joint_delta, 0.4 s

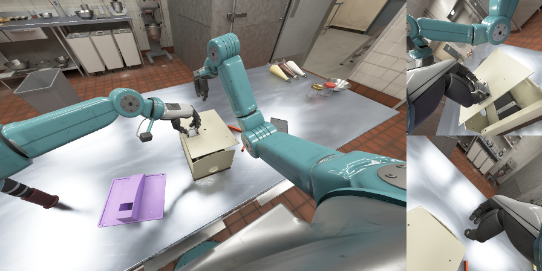R joints 58 16 -9 97 17 -106 11, 609 -261 245, 0 0 -100, 100 -1 0, 25, tips 15 27 124, 21 67 125, 4 67 125. L joints 94 9 -91 82 105 -36 -30, 486 -153 211, 7 -29 -95, 2 96 -29, 22, tips 16 -26 124, 21 -71 126, 5 -54 120. Torso joints 268. Base. Head -27 48. Camera 154 -36 560, 59 -30 -75, -45 -89 0

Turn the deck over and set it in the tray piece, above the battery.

R499500500501500499500501t500500500m500500500 L499503503504502503498485t507466487i498535484m500499500 B500500500 E500499
